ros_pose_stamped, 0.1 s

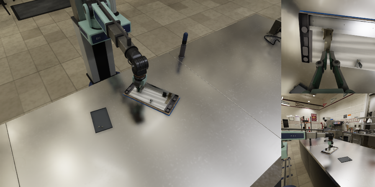R 695 -54 805, -10 4 -99, 82 57 -6, 6. Base. Camera 1359 -471 1647, -56 36 -74, 55 84 -1
pose: {position: {x: 0.6945, y: -0.0541, z: 0.8049}, orientation: {x: -0.462, y: -0.885, z: 0.006, w: 0.055}}
gripper: {position: 0.0063}
base: {forward: 0.0000, left: 0.0000, turn_left: 0.000}

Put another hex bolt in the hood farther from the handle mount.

pose: {position: {x: 0.6956, y: -0.0536, z: 0.8015}, orientation: {x: -0.462, y: -0.885, z: 0.006, w: 0.055}}
gripper: {position: 0.0065}
